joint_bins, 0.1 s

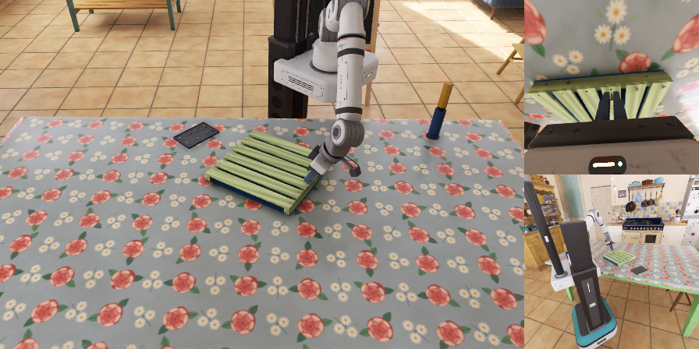R joints 50 56 84 -28 57 137, 363 -495 826, -44 -9 -89, 21 -98 0, 6. Torso joints 518. Base. Camera 957 -1316 1672, -54 55 -64, 72 69 0

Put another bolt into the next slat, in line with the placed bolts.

128 129 128 128 128 128 0 128 128 128 128
